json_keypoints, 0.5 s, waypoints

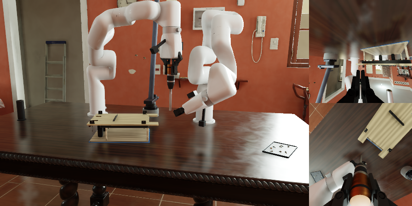R 390 187 316, 1 1 -100, -64 -77 -1, 34. L 339 222 114, -29 -81 -50, 94 -34 0, 2. Camera 1505 368 386, -96 -22 -19, -22 97 1
{"right": {"points": [388.8, 186.0, 436.0, 406.8, 207.5, 316.3, 372.2, 165.9, 315.8]}, "left": {"points": [374.4, 319.4, 174.7, 349.8, 217.9, 114.5, 329.1, 225.3, 114.5]}}

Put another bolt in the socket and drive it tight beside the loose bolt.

{"right": {"points": [356.1, 194.8, 443.7, 372.5, 211.2, 323.9, 342.1, 179.7, 323.5]}, "left": {"points": [374.5, 319.8, 174.6, 349.0, 218.7, 114.4, 330.1, 225.4, 114.4]}}
